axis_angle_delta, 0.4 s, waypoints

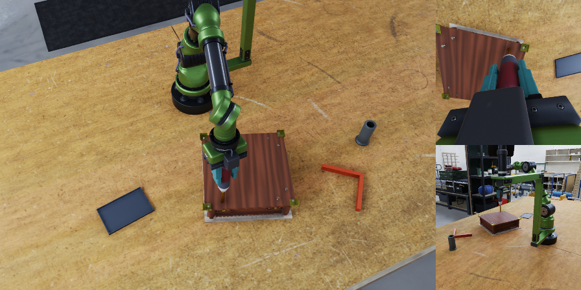R 477 -104 234, 10 -2 -99, 3 -100 2, 33. Camera 943 -341 1097, -53 24 -81, 41 91 1

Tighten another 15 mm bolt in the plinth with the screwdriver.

position: 2.2 5.6 -0.4; rotation: -0.93 0.36 0.00 23.6; gripper: 2.5
